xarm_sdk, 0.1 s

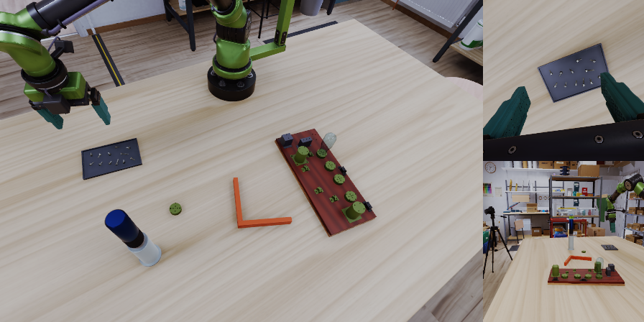R 95 -463 137, -12 4 -99, 34 94 0, 94. Camera 622 -380 588, -45 34 -83, 52 85 7
arm.set_servo_cartesian([94.8, -463.2, 137.0, 180.0, -7.3, 159.9])
arm.set_gripper_position(850)

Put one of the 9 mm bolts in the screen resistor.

arm.set_servo_cartesian([94.6, -465.4, 122.9, 179.6, -10.7, 143.9])
arm.set_gripper_position(488)
